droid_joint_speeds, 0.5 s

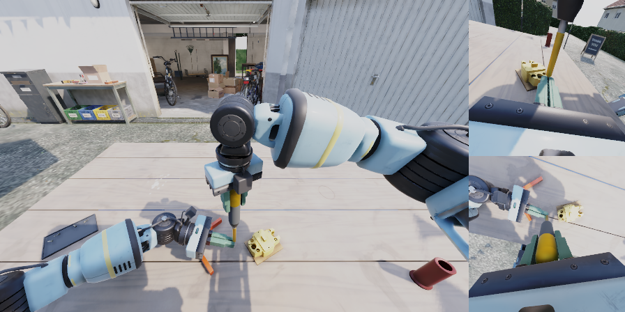R joints 126 13 -84 96 100 -97 55, 455 0 257, 0 0 -100, 48 -88 0, 31. L joints 74 37 -74 90 -35 45 -97, 457 11 73, -12 -98 -16, -99 13 0, 2. Torso joints 397. Base. Camera 206 0 560, 83 0 -56, 0 -100 0

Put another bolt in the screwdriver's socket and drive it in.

[-0.02, 0.00, -0.01, 0.01, -0.02, 0.01, 0.00, 1.00, 0.00, 0.00, 0.00, 0.00, 0.00, 0.00, 0.00, 1.00, 0.000, 0.000, 0.000, 0.000]
